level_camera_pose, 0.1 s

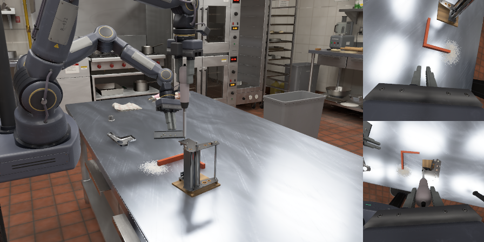R 9 170 995, 0 100 0, 71 0 -70, 35. L -43 426 1291, 14 87 -48, -73 -23 -64, 12. Base. Camera 529, 0 30 96, 100 0 0
R502543499500600500571500430035 L489607573514587452427477436012 B500500500

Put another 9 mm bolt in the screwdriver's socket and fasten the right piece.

R502542499500600500571500430000 L488608580517591462438480424012
